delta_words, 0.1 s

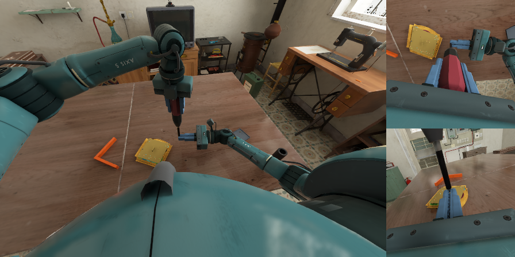R -57 493 349, -100 1 -2, -2 0 100, 2. L -61 315 347, -2 100 0, 99 2 -14, 33. Base. Camera 583, 0 77 63, 100 0 0

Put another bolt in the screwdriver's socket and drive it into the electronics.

R left 2 up 3 near 1 tipleft 1 close 2 L right 1 down 2 tipright 1 close 33 B500500500
